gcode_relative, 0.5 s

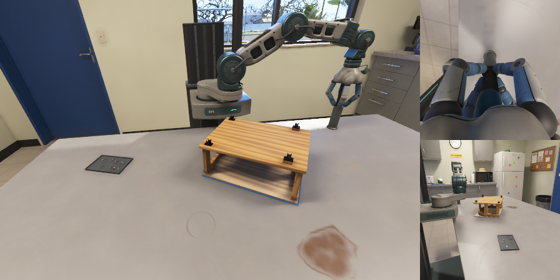R 265 576 129, 0 0 -100, 82 -57 0, 25, tips 0 -22 157, 22 0 156, 0 22 156, -22 0 156. Base. Camera 1024 -125 448, -86 10 -51, 14 99 -4

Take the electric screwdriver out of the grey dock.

G91 G1 X0.9 Y-0.1 Z10.8 A0.0 B0.0 C0.0 S7.3
M100 (thumb) 0.0 8.4 -3.6
M100 (index) -11.8 0.0 -5.2
M100 (middle) 0.0 -12.1 -6.1
M100 (ring) 12.1 0.0 -6.0
